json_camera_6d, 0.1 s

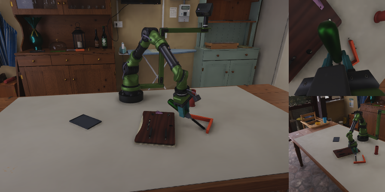R 205 84 997, 19 80 57, 64 -54 55, 33. Camera 507, 0 -93 -36
{"arm": {"position": [0.205, 0.084, 0.997], "rotation": [-0.747, -0.261, 0.612, 0.638, -0.541, 0.548], "gripper": 0.033}}

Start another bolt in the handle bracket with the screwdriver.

{"arm": {"position": [0.207, 0.085, 0.996], "rotation": [-0.747, -0.268, 0.609, 0.640, -0.539, 0.547], "gripper": 0.000}}
